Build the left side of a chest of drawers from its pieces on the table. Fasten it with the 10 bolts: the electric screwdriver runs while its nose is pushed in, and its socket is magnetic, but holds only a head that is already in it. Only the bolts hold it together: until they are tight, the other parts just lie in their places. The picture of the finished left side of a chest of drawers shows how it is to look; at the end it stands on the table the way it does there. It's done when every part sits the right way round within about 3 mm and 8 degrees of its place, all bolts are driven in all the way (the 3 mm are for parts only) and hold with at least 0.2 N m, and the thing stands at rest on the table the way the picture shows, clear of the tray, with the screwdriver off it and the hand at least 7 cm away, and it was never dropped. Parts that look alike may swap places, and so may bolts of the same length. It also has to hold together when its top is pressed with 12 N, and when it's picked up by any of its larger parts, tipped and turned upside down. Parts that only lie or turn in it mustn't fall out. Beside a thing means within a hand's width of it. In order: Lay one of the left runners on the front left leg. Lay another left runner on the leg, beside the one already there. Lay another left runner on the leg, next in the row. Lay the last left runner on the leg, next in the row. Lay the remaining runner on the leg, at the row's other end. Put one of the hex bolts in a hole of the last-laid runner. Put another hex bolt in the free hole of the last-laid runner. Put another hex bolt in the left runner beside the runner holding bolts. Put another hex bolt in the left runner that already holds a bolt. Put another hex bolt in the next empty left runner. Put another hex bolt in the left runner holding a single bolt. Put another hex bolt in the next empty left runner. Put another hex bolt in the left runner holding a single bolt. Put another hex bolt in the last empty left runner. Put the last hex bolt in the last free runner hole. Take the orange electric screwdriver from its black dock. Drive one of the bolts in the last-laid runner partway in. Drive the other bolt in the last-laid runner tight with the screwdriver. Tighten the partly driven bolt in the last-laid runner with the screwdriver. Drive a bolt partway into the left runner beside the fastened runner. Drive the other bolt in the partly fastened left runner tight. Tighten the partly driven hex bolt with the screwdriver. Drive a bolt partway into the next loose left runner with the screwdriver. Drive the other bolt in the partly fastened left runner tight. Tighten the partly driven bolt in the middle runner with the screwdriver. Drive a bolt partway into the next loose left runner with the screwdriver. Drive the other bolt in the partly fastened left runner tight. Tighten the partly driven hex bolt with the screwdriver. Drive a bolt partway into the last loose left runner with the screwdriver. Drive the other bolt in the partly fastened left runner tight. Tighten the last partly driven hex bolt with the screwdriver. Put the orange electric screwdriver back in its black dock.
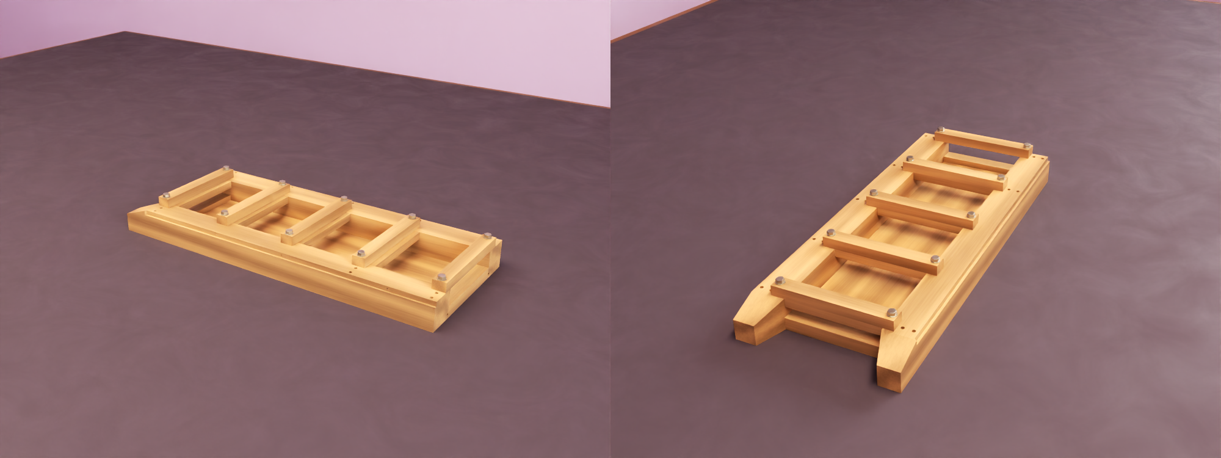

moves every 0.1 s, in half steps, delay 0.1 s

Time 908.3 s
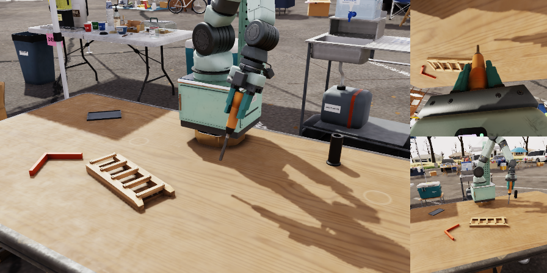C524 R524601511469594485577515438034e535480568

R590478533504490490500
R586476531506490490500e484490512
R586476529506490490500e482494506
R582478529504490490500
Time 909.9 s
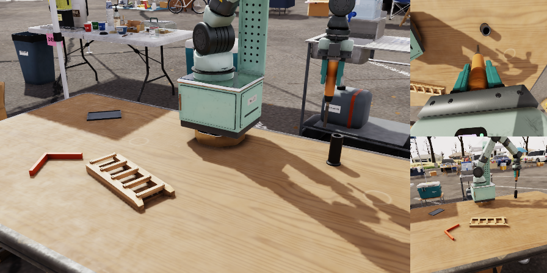C524 R599586537497600493593501463034e538482568

R544498519
R532498512
hold
R504500500
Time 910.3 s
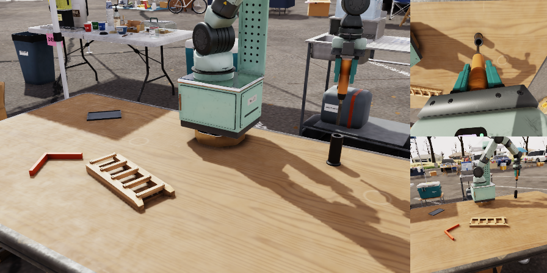C524 R609586541497600493593500464034e543485565

hold
R500498500
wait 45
R500500500
R500512500
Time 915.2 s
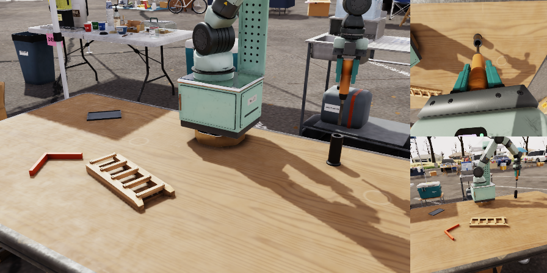C524 R610586541498600493593500464034e544485565

R500530500
R500546498
R500558498
R500562500
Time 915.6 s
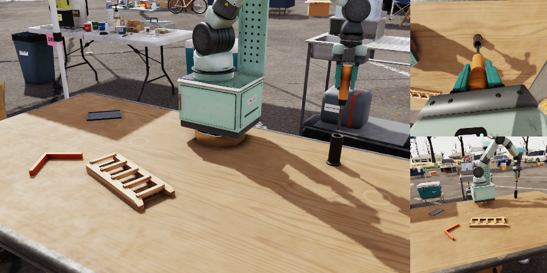C524 R610592541497600493593500464034e546487564

R500562502
R500562500
R500556500
R500546500
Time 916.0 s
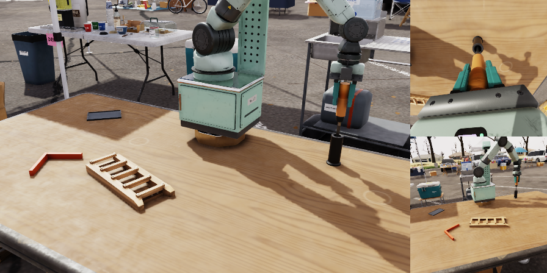C524 R610606541497600493593500464034e552493560

R500534502
R500514500
hold
hold
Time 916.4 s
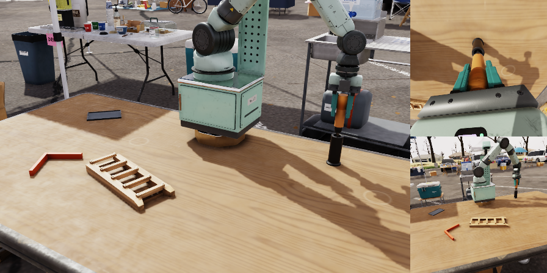C524 R610614541497600493593500464034e556497558

hold
Re510496518
hold
R502502500
R502508502
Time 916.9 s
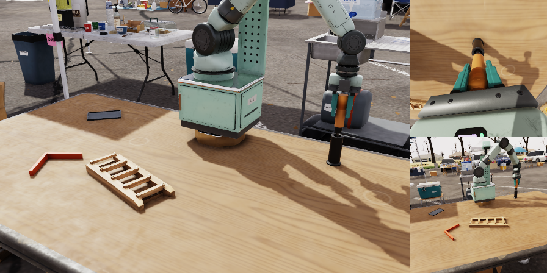C524 R610614541498600493593500464034e557496561

R502510502
R500508500
R500508500
R500510500
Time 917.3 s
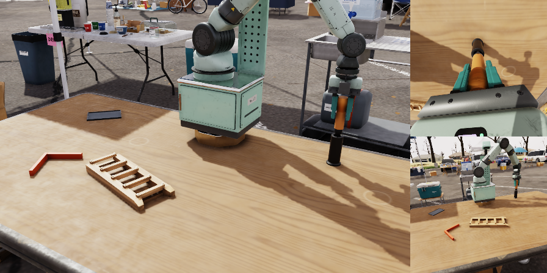C524 R610616541497600493593500464034e558497560

R500512500
R500510500
R500508502
R500508502
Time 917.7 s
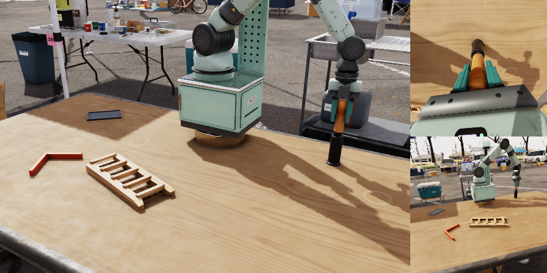C524 R610619541497600493593500464034e560498560

R500510500
R500510500
R500498500
hold
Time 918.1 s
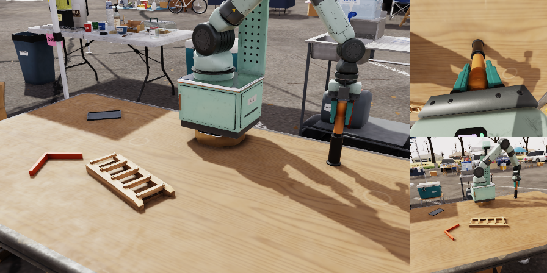C524 R610620541497600493593500464034e560499560

hold
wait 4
R502500502500500500524
hold
hold
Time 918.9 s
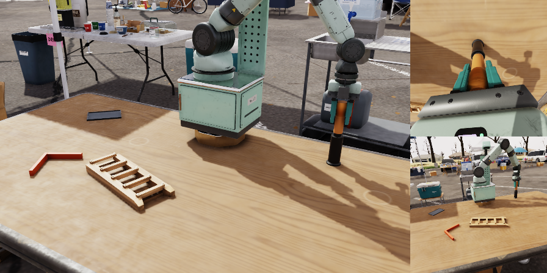C524 R610619541497600493593500464035e560499560

hold
hold
hold
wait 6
R500494500
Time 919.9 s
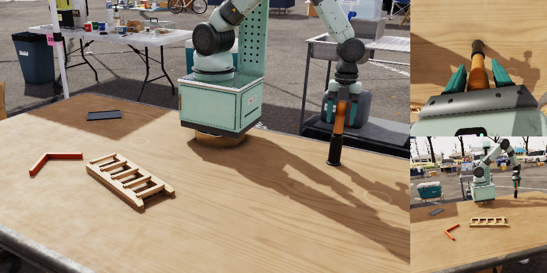C524 R610620542497600493593500464058e560499560

R500480500
R498462500500500500503
R498442500
R500428498500500500505
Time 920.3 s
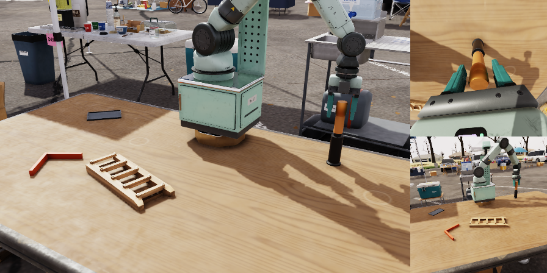C524 R610614542497600493593500464061e558497561

R502422498502500500500
R502426498506500498504
R502438500510500496500
R502450504510500496500
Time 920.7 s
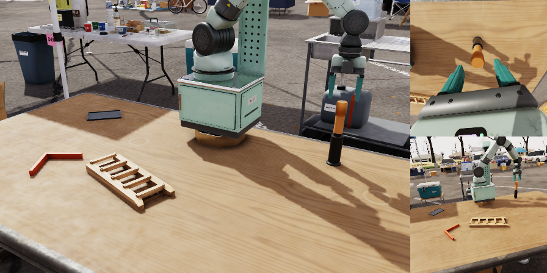C524 R610597541499600496593500464068e550489564

R502466504508500498500
R502478502
R500490500502500500500
R500498502502500500505
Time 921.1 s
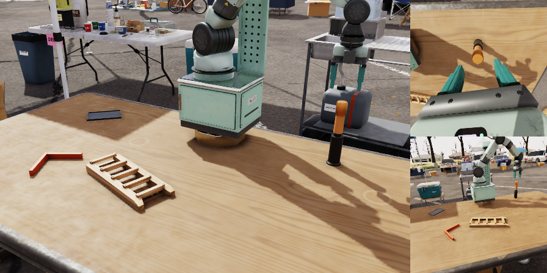C524 R611591542500600500593500464068e546487564

hold
hold
hold
R500500500500500500497
hold
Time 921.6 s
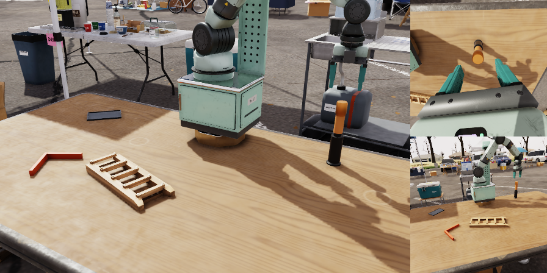C524 R611591542500600501593500464073e546487564

hold
hold
hold
hold
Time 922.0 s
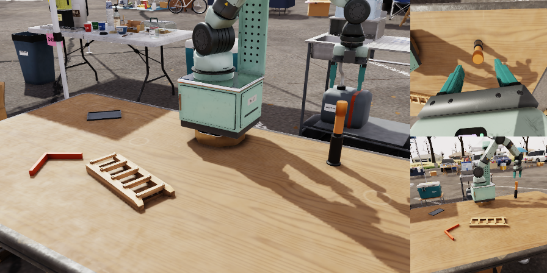C524 R611591542500600501593500464070e546487564

hold
hold
hold
hold
